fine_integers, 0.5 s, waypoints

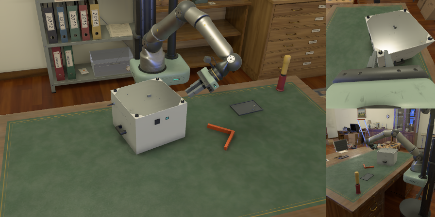R 623 8 237, -5 -81 -58, -100 1 7, 20. Base. Camera 1849 -495 1065, -78 25 -57, 29 96 2
62324,760,23653,16545,-16140,7738,2001,0,0,0

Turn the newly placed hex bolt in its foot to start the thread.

62365,-877,24070,20072,-19993,3390,2001,-2,39,1
